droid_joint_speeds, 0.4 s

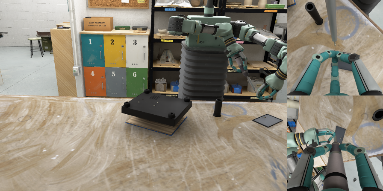R joints 99 11 -96 111 -137 75 71, 492 125 287, 42 43 -80, -83 -16 -53, 23, tips 0 -18 146, 17 10 146, -18 10 146. L joints 75 29 -73 51 -121 122 146, 567 214 152, -31 -37 -87, -93 29 21, 0, tips 0 4 145, 4 -2 145, -5 -4 147. Torso joints 389. Base. Camera 1805 -383 641, -93 -3 -38, -4 100 1

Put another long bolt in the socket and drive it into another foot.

[0.00, 0.00, 0.00, 0.00, 0.00, 0.00, 0.00, 0.83, 0.000, 0.000, 0.000, 0.000, 0.000, 0.000, 0.000, 0.001, -0.002, 0.03, -0.02, -0.03, -0.11, 0.00, 0.02, -0.09, 0.66, 0.000, 0.000, 0.000, 0.000, 0.000, 0.000, 0.000, 0.000, 0.000, 0.000, 0.000, 0.000, 0.000]
